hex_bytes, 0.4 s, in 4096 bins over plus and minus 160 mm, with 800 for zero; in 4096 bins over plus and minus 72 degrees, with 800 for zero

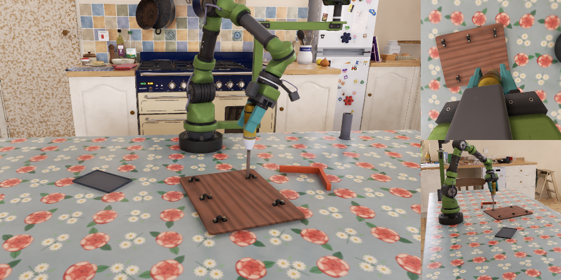R 104 256 934, -44 89 -13, -31 -1 95, 41. Camera 433, 0 31 95, 100 -1 0

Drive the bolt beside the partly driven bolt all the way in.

7FA804805800800800AB2
